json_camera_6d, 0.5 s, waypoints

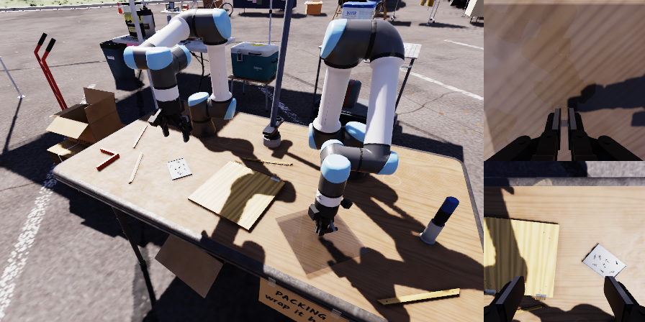R -240 -92 926, 3 80 59, -88 -26 39, 85. L 275 238 887, 2 80 60, 31 56 -76, 7. Camera 773, -3 -80 -60
{"right": {"position": [-0.240, -0.092, 0.926], "rotation": [-0.468, 0.536, -0.703, -0.883, -0.256, 0.393], "gripper": 0.085}, "left": {"position": [0.275, 0.238, 0.887], "rotation": [0.950, -0.206, 0.236, 0.312, 0.564, -0.764], "gripper": 0.007}}

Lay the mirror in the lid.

{"right": {"position": [-0.240, -0.092, 0.926], "rotation": [-0.468, 0.536, -0.703, -0.883, -0.256, 0.393], "gripper": 0.085}, "left": {"position": [0.224, 0.174, 0.890], "rotation": [0.987, -0.112, 0.113, 0.158, 0.590, -0.792], "gripper": 0.000}}
